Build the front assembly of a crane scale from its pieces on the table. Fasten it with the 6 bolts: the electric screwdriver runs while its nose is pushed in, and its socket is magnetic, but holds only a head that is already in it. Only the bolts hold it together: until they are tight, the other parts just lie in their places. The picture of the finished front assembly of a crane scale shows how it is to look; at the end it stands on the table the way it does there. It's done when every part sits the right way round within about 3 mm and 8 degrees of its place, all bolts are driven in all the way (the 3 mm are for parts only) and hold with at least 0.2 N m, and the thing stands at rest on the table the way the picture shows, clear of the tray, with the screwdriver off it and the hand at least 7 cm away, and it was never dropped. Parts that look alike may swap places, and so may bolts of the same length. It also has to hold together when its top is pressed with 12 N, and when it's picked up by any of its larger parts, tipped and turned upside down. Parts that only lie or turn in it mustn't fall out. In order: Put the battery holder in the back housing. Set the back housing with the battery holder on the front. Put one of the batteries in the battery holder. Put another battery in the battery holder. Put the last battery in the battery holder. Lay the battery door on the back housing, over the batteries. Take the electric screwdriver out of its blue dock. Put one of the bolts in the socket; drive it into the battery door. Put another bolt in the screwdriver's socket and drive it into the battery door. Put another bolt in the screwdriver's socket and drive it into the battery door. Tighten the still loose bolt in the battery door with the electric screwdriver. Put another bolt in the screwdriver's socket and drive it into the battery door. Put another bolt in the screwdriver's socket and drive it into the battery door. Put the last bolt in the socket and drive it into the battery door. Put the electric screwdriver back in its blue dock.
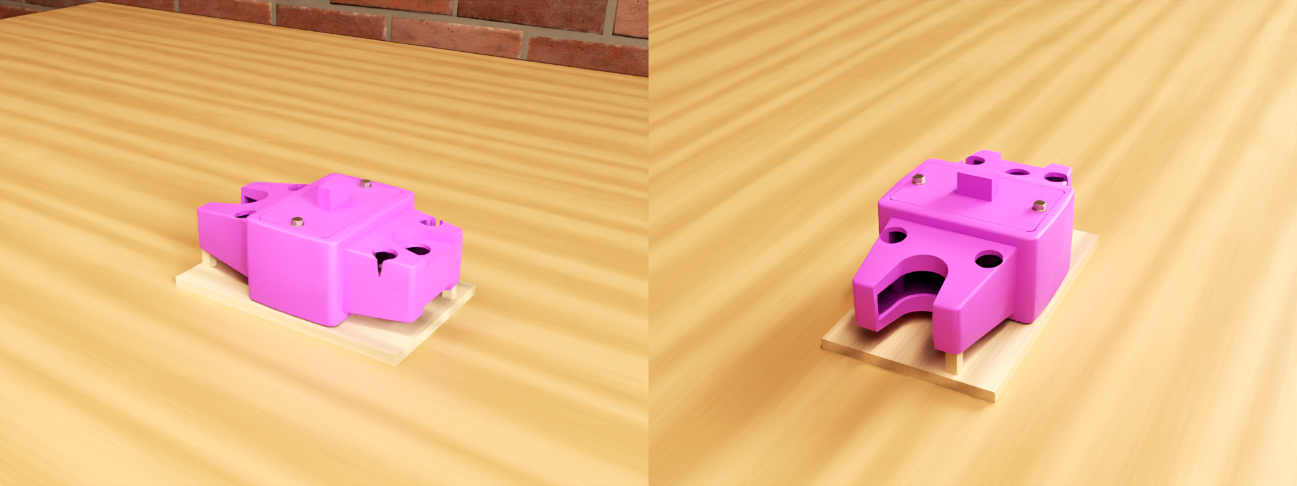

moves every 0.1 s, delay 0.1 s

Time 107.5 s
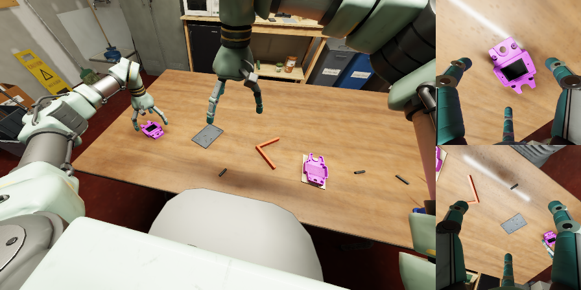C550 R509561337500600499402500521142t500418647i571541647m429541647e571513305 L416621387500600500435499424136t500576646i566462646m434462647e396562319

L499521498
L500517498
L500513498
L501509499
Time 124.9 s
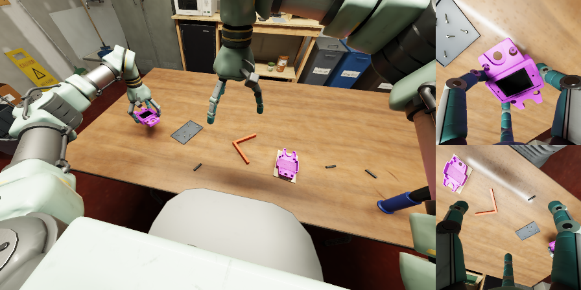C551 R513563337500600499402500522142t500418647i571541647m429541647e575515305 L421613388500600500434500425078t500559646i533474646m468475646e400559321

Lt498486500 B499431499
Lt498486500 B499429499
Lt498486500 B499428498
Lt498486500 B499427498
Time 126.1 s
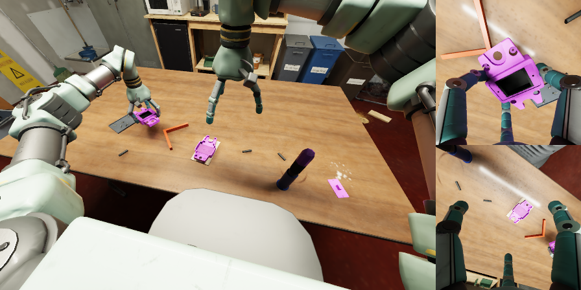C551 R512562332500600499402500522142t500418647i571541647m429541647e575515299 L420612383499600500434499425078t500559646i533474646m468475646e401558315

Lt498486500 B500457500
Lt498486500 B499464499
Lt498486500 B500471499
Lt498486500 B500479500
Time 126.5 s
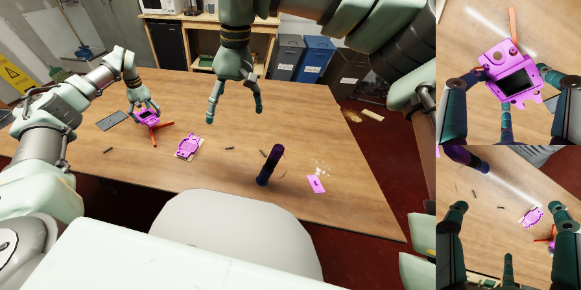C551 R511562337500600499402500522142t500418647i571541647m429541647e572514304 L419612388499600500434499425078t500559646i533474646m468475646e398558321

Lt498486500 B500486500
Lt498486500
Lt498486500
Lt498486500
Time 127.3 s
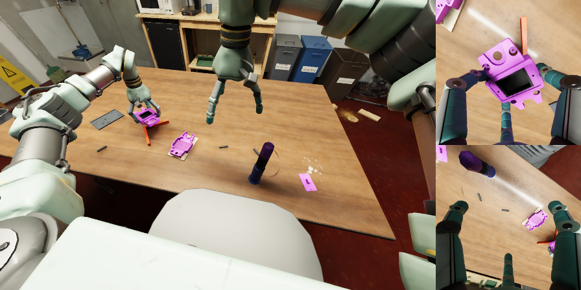C551 R510563336500600499402500521142t500418647i571541647m429541647e572515304 L418612386500600500435499424078t500559646i533474646m468475646e397558318

Lt498486500
Lt498486500
Lt498486500
Lt498486500
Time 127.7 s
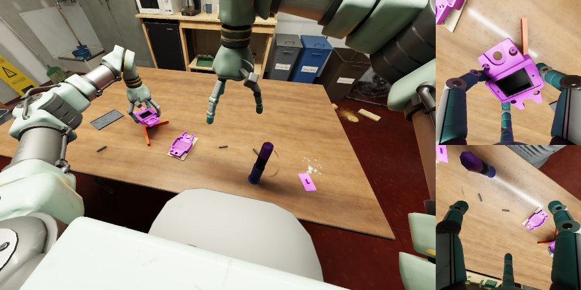C551 R507563338500600499402500521142t500418647i571541647m429541647e569515306 L415613389500600500434499425078t500559646i533474646m468475646e394559322

Lt498486500
Lt498486500
Lt498486500
Lt498486500
Lt498486500
Lt498486500
Lt498486500
Lt498486500
Lt498486500
Lt498486500
Lt498486500
Lt498486500
Lt498486500
Lt498486500
Lt498486500
Lt498486500
Lt498486500
Lt498486500
Lt498486500
Lt498486500
Lt498486500
Lt498486500
Lt498486500
Lt498486500
Lt498486500
Lt498486500
Lt498486500
Lt498486500
Lt498486500
Lt498486500
Lt498486500
Lt498486500
Lt498486500
Lt498486500
R501496498 L502497498500502500500t498486500
R503492498 L504497498500504500500t498486500
R509490497 L507496497500506500500t498486500
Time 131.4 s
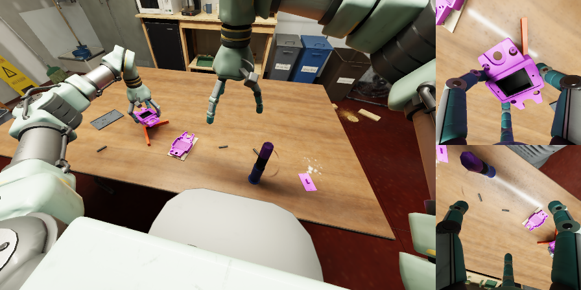C551 R507563338500600499402500521142t500418647i571541647m429541647e569515306 L415613389500600500433499426078t500559646i533474646m468475646e394559322

R517491495 L509495496500509500500t498486500
R528498492 L512494494500513500500t498486500
R538506488 L515494494500516500500t498486500
R546512486 L519495493500518500500t498486500
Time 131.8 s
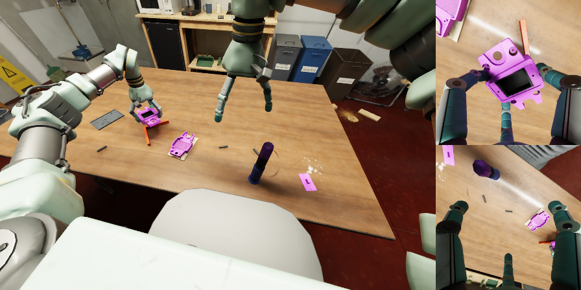C551 R514561337500600499402500521142t500418647i571541647m429541647e574513304 L419611388500600499424499435078t500559646i533474646m468475646e394558322

R549514485 L522496493500519499500t498486500
R552515484 L522496492501520499500t498486500
R553516483 L521496492501521499500t498486500
R555516484 L519496491500521499500t498486500
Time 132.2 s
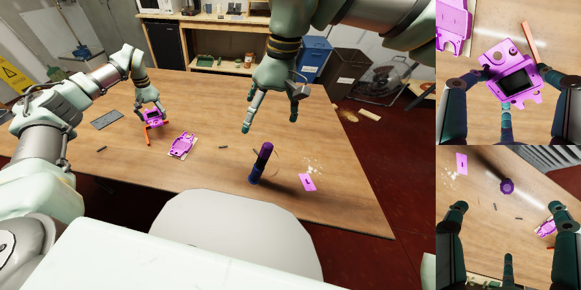C551 R532567332500600499402500521142t500418647i571541647m429541647e591517299 L426611386500600500410500456078t500559646i533474646m468475646e395558322

R555516485 L518497492500520500500t498486500
R556516485 L518497493500520500500t498486500
R556517485 L519497494500520500500t498486500
R557516484 L519498493500520499500t498486500
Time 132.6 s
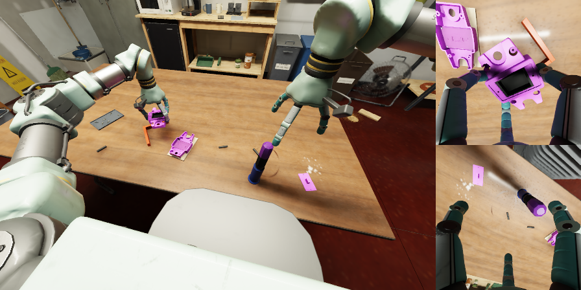C551 R553573326500600499402500521142t500418647i571541647m429541647e609523290 L433610384500600500402500481078t500559646i533474646m468475646e395557323

R556515483 L520500493501520499500t498486500
R555515484 L520501492501521499500t498486500
R553516485 L520502491500520500500t498486500
R552518486 L519502492500519500500t498486500
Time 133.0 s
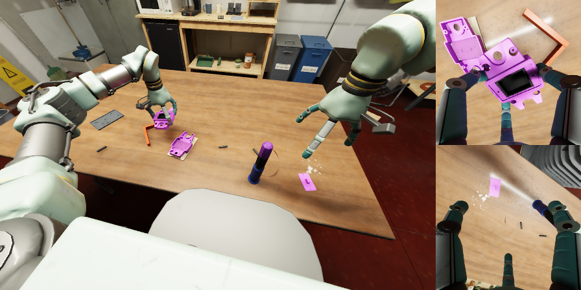C551 R573579321499600499402500521142t500418647i571541647m429541647e624528276 L440611381501600500400501508078t500559646i533474646m468475646e397557324

R551519486 L518503493500518499500t498486500
R548518486 L515503494501516499500t498486500
R544516486 L512502494501513500500t498486500
R534513489 L508501495500510500500t498486500
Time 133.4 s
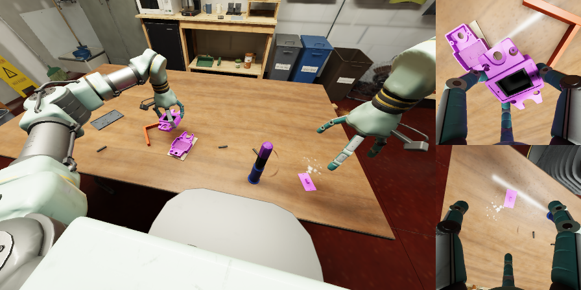C551 R592587316499600499402499521142t500418647i571541647m429541647e633533262 L446612379502600500405502530078t500559646i533474646m468475646e399557325

R523509492 L506500497500507500500t498486500
R511505496 L503499498t498486500
Lt498486500
Lt498486500
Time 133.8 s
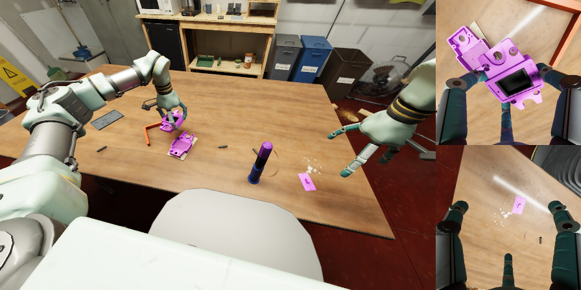C551 R600590314499600499402500521142t500418647i571541647m429541647e637537255 L448613378502600500407501537078t500559646i533474646m468475646e399557326

Lt498486500
Lt498486500
Lt498486500
Lt498486500
Lt498486500
Lt498486500
Lt498486500
Lt498486500
Lt498486500
Lt498486500
Lt498486500
Lt498486500
Lt498486500
Lt498486500
Lt498486500
Lt498486500
Lt498486500
Lt498486500
Lt498486500
Lt498486500
Lt498486500
Lt498486500
Lt498486500
Lt498486500
Lt498486500
Lt498486500
Lt498486500
Lt498486500
Lt498486500
Lt498486500
Lt498486500
Lt498486500
Lt498486500
L501499496t498486500
L503501491t498486500
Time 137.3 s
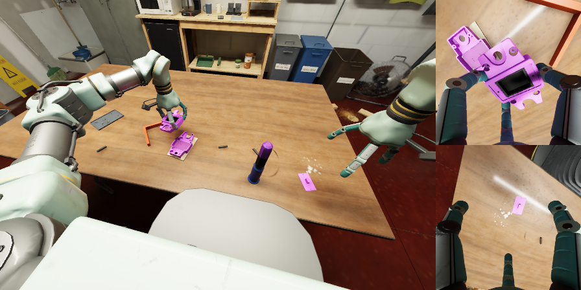C551 R600590314500600499402500521142t500418647i571541647m429541647e637537255 L448613378502600500407502537078t500559646i533474646m468475646e399557326

L507503483500501500500t498486500
L511506474t498486500
L515507468t498486500
L517508465t498486500
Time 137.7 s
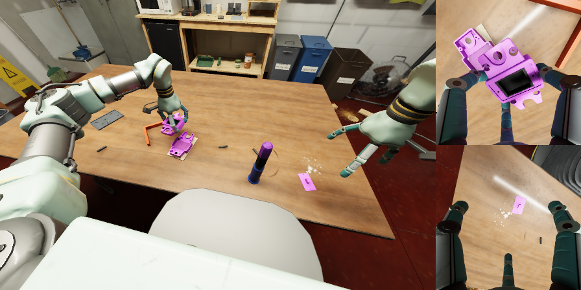C551 R600590314500600499402500521142t500418647i571541647m429541647e637537255 L451614373502600500407501538078t500559646i533474646m468475646e398559325

L516508467t498486500
L514510469499500501500t498486500
L511511475t498486500
L508514483t498486500
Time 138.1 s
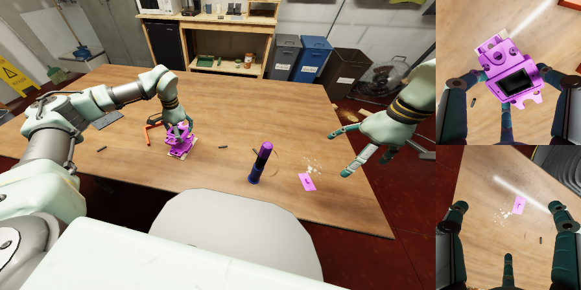C551 R600590314500600499402500521142t500418647i571541647m429541647e637537255 L457618361501600500407501538078t500559646i533474646m468475646e396562323

L504515491t498486500
L501513496t498486500
L500508499t498486500
Lt498486500
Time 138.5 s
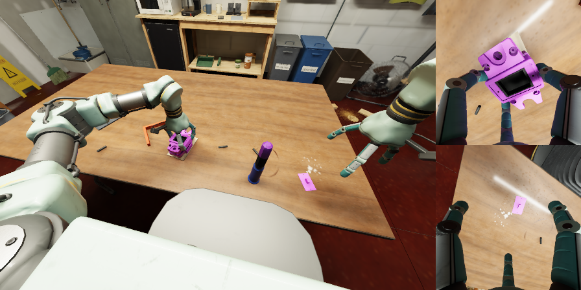C551 R600590314500600499402500521142t500418647i571541647m429541647e637537255 L459623357501600500408501538078t500559646i533474646m468475646e396566323

Lt498486500
Lt498486500
Lt498486500
Lt498486500
Lt498486500
Lt498486500
Lt498486500
Lt498486500
Lt498486500
Lt498486500
Lt498486500
Lt498486500
Lt498486500
Lt498486500
Lt498486500
Lt498486500
Lt498486500
Lt498486500
Lt498486500
Lt498486500
Lt498486500
Lt498486500
L499500499t498486500
L499501499t498486500
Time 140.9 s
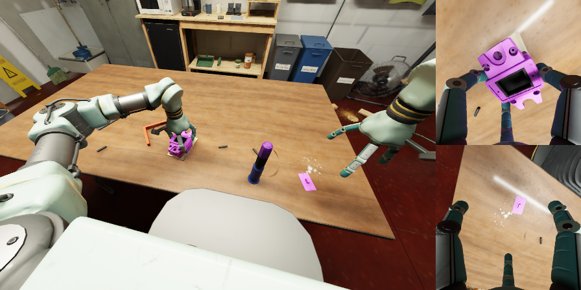C551 R600590314500600499402500521142t500418647i571541647m429541647e637537255 L459624357501600500408501538078t500559646i533474646m468475646e397566323

L499502500t498486500
L499503500t498486500
L499503500t498486500
L499503499t498486500
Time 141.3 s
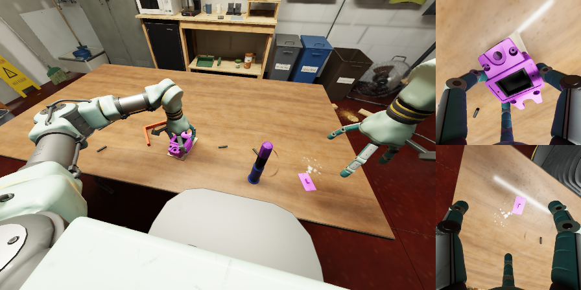C551 R600590314500600499402500521142t500418647i571541647m429541647e637537255 L459626357501600500408501538078t500559646i533474646m468475646e397567323

L500501499t498486500
Lt498486500
Lt498486500
Lt498486500
Lt498486500
Lt498486500
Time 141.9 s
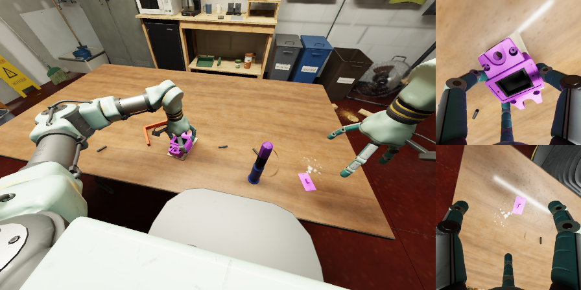C551 R600590314500600499402500521142t500418647i571541647m429541647e637537255 L459626357501600500408501538079t500559646i533474647m467475646e397568323

Lt498486500
Lt498486500
Lt499490500i480510494m518507495
Lt500497500i493503499m506502499
Lt500501500i501500500m499500500
Lt500502500i502499500m498499500
Lt500503500i503499500m498498500
Lt500504500i503498500m497498500
Lt500510500i517493500m482492500
Lt500517500i524491500m475490500
Lt500515501i526490500m473490500
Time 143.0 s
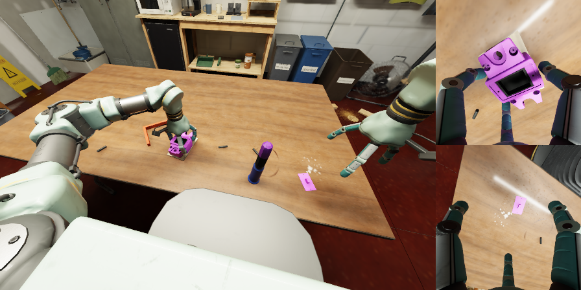C551 R600590314500600499402500521142t500418647i571541647m429541647e637537255 L459626357501600500408501538100t500568646i543470647m457470647e397568323

Lt500509500
Lt500502500i509497499
Lt500497500
hold
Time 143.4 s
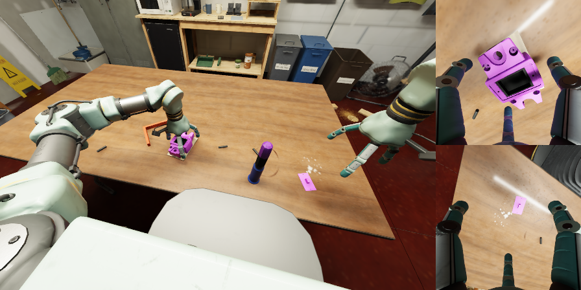C551 R600590314500600499402500521142t500418647i571541647m429541647e637537255 L459626357501600500408501538136t500577647i566462646m435462647e397568323

Lt500497500
hold
L499495499
L499489499
L500477500
L501468500
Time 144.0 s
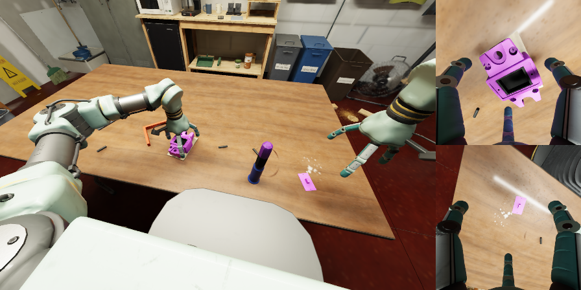C551 R600590314500600499402500521142t500418647i571541647m429541647e637537255 L459624357501600500408501538135t500576647i566462646m435462647e397567323

L501465500
L501469500
L500479501
L500490500
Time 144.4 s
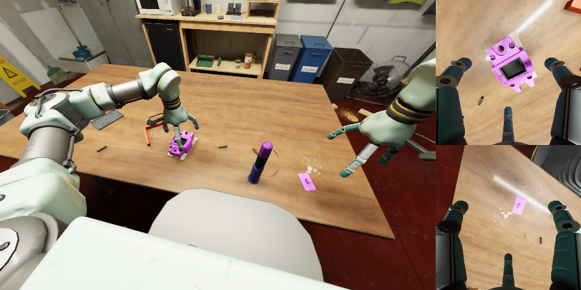C551 R600590314500600499402500521142t500418647i571541647m429541647e637537255 L459613358501600500407501538136t500576647i566462646m435462647e397561324

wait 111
Lt500501500m499500500
Lt500503500i502499500m498499500
Lt500505500i504498500m496498500
Lt500505500i505498500m496498500
Li503498500m497498500
hold
hold
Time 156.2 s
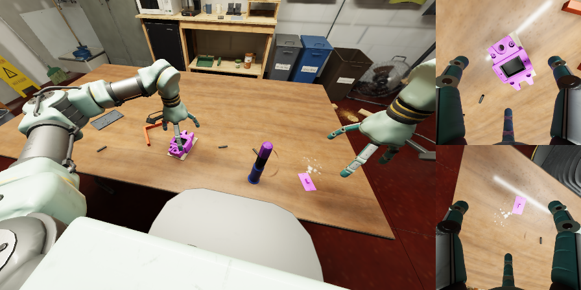C551 R600590314500600499402500521142t500418647i571541647m429541647e637537255 L459612358501600500407501538142t500582647i571459646m429459647e397559324

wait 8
L497499499500501500500t500498500i497502501m502501500
L489499498t500493502i490506503m509506503
L479499498501502500500t500485504i480512506m519512506
L466499498501503500500t500474505i466520505m534520505
L455499499500504500500t500475503i468519502m532519502
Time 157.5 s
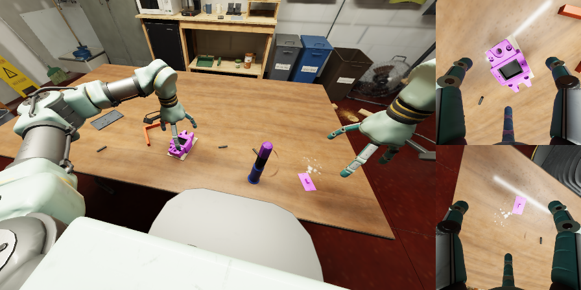C551 R600590314500600499402500521142t500418647i571541647m429541647e637537255 L456612358501600500408501539131t500575649i562464649m437464649e394559322

L446499500500505500500t500475500i467519496m533519496
L443498500500505500500t500487498i484509496m516509496
L442498498500505500500t500513495i520488495m480488495
L443498496500505500500t500520495i521488497m479488497
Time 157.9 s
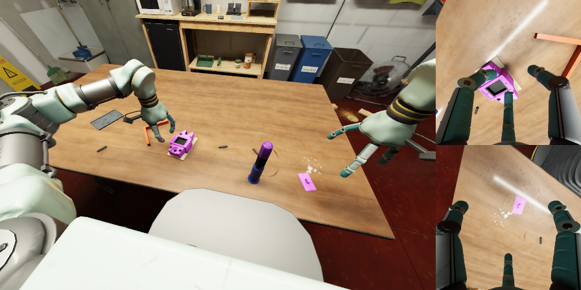C551 R600590314500600499402500521142t500418647i571541647m429541647e637537255 L438612358501600500411501545053t500545651i525485649m474485650e382557313

L442499496500505500500t500509497
L442500495501505500500t500490498i500500498m501500498
L440500495501505501500t500490500i491506499m509505499
L440500496500505501500t500486499i480512497m520511497
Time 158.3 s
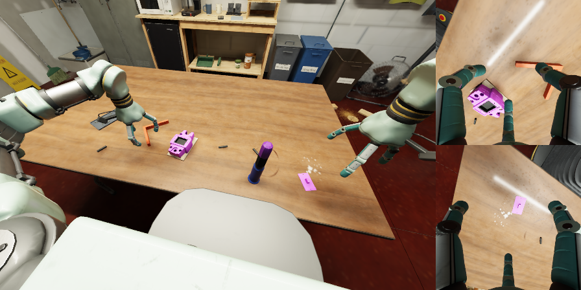C551 R600590314500600499402500521142t500418647i571541647m429541647e637537255 L416612357501600500414501550091t500557647i545474646m455474647e372555301

L441499497500505501500t500477496i467519490m532518490
L442499497500505500500t500474495i470517486m530517488
L443499497500505501500t500472492i474514478m526515480
L445502497500504501500t500508501i508495494m493496493
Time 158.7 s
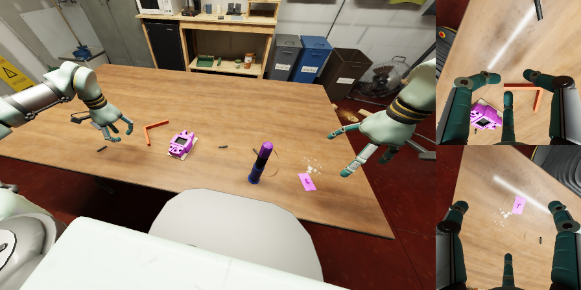C551 R600590314500600499402500521142t500418647i571541647m429541647e637537255 L394612356501600500417501556030t500532644i515491639m484490640e366554291

L447506498501505501500t500506496m485492498
R501499499 L450512498501505501500t500513496i512493504m489493503
L454517497501504501500t500497490
L461521497500503501500t500492493i498502500m503502500
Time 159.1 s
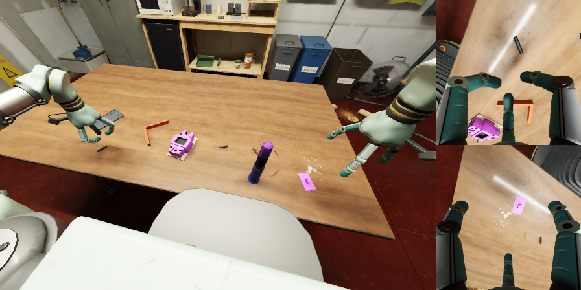C551 R600590314500600499402500521142t500418647i571541647m429541647e637537255 L374615355500600500421500561036t500532640i520488632m480488632e363554285

L471522498500503500500t500489496
L482520499
L493515499t500498499i498500499m502501499
L499509499t500496497i493503496m507504496
